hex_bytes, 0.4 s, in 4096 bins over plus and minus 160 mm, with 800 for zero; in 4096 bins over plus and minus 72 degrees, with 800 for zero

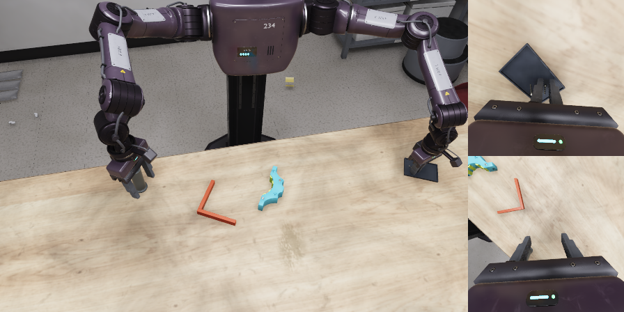R -242 842 572, 16 98 -7, -41 0 -91, 62. L 638 1093 800, -2 100 3, -87 0 -49, 11. Base. Camera 1108, 0 79 62, 100 0 0

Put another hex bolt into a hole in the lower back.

8008008008008008006F18008008008007FD801FF1800800800
